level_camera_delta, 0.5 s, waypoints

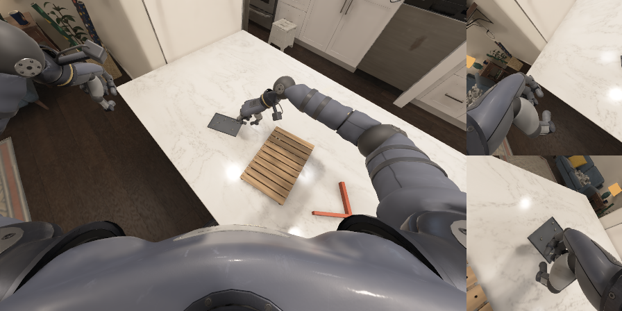R 68 553 448, 1 100 4, -99 1 10, 5, tips 17 33 107, 18 61 108, 7 43 74, -10 40 66, -21 39 59. L -341 324 347, 0 100 0, 23 0 -97, 18, tips 17 -24 106, 17 -70 108, 6 -44 74, -10 -40 66, -22 -39 59. Base. Camera 597, 0 89 47, 100 0 0

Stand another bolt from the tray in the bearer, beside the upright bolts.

R399503541483595510501t500500500i500500500m500500500r500500500l500500500 L500500500500500500499t500500500i500500500m500500500r500500499l500500500 B500500500
